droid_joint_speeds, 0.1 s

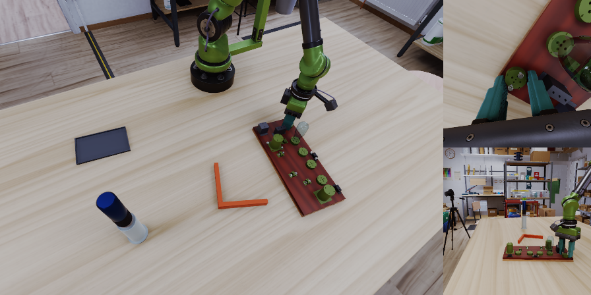R joints -29 24 -16 122 1 40 141, 333 94 31, 0 0 -100, 57 -82 0, 32. Camera 622 -380 588, -45 34 -83, 52 85 7

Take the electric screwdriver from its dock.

[-0.03, -0.09, -0.04, -0.01, -0.08, 0.12, 0.00, 0.66]
